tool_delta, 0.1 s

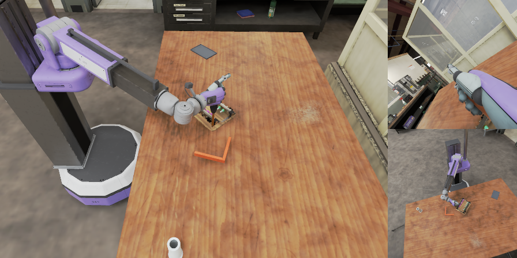R 92 659 843, 10 10 99, 99 -2 -10, 0, tips 65 95 80, 22 31 63, 6 27 63, -11 29 67, -27 37 73. Base. Camera 1655, 0 75 66, 100 0 0

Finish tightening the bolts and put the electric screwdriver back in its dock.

R502499500502500500500t498501499i500501497m500503492r499501494l499499496 B500500500
